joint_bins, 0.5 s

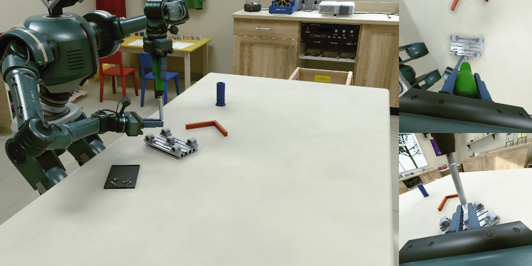R joints 52 41 -101 126 -41 -46 -85, 390 21 112, 69 70 -17, 71 -71 0, 12. L joints 105 20 -84 100 106 -98 -38, 397 28 292, 0 0 -100, 87 -50 0, 36. Torso joints 356. Base. Camera 1052 -1245 682, -34 85 -39, 93 37 -1

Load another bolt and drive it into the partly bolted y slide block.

119 149 127 150 121 122 133 27 128 128 128 128 128 128 128 61 128 128 128 128
